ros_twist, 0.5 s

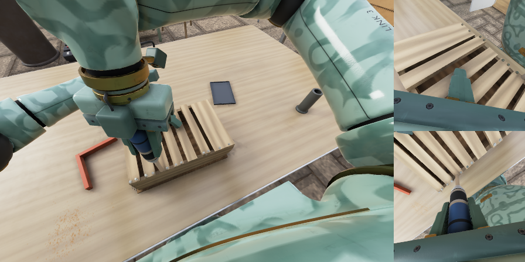R 338 10 220, -17 10 -98, -49 -87 0, 32. L 460 -79 96, -63 -53 -57, -64 77 0, 0. Base. Head -24 57. Camera 192 -28 460, 50 -22 -84, -41 -91 0

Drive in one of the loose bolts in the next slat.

right_twist: {linear: {x: 0.000, y: 0.000, z: 0.000}, angular: {x: 0.00, y: 0.00, z: 0.00}}
right_gripper: {position: 0.022}
left_twist: {linear: {x: 0.000, y: 0.000, z: 0.000}, angular: {x: 0.00, y: 0.00, z: 0.00}}
left_gripper: {position: 0.000}
cmd_vel: {linear: {x: 0.000, y: 0.000}, angular: {z: 0.000}}
head: {pan: 0.00, tilt: 0.00}
